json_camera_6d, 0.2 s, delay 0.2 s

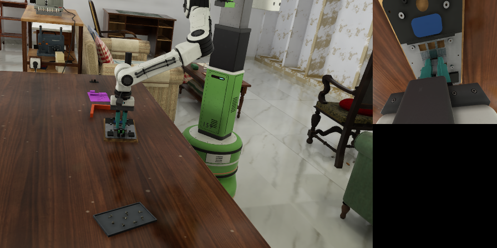R -279 3 1546, -13 92 36, 97 5 23, 15. Base. Camera 629, 13 -92 -36
{"arm": {"position": [-0.279, 0.003, 1.546], "rotation": [-0.199, -0.380, 0.903, 0.971, 0.048, 0.235], "gripper": 0.015}, "base": [0.000, 0.000, 0.000]}

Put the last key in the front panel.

{"arm": {"position": [-0.280, 0.007, 1.548], "rotation": [-0.198, -0.380, 0.903, 0.971, 0.047, 0.233], "gripper": 0.000}, "base": [0.000, 0.000, 0.000]}
